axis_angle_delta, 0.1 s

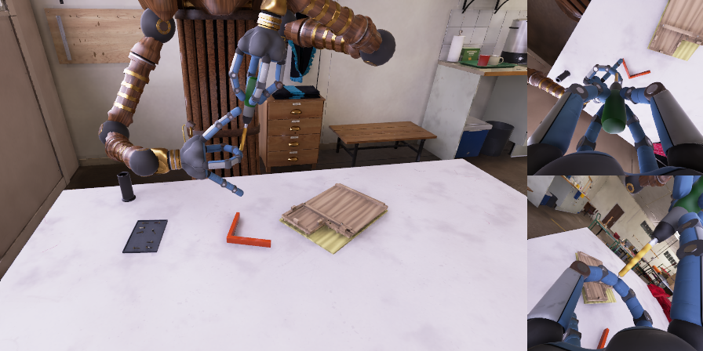R 599 2 225, 0 100 2, 100 0 0, 0, tips 0 -7 163, 133 0 168, 0 7 163, -138 0 164. L 598 33 398, 0 -24 -97, -3 97 -24, 29, tips 0 25 178, 25 0 178, 0 -24 178, -24 0 178. Base. Camera 1467 -108 629, -86 18 -48, 19 98 1

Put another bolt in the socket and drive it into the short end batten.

right thumb: 0.0 0.0 0.0; index: -0.1 0.0 0.0; middle: 0.0 0.0 -0.1; ring: 0.0 0.0 0.0
left position: 0.0 0.0 0.1; rotation: -0.92 0.38 -0.06 0.2; gripper: 1.4; thumb: 0.4 -2.8 -1.7; index: -4.2 0.0 -2.9; middle: 0.0 3.9 -2.9; ring: 3.0 -0.1 -1.8
base: 0.0 0.0 0.0
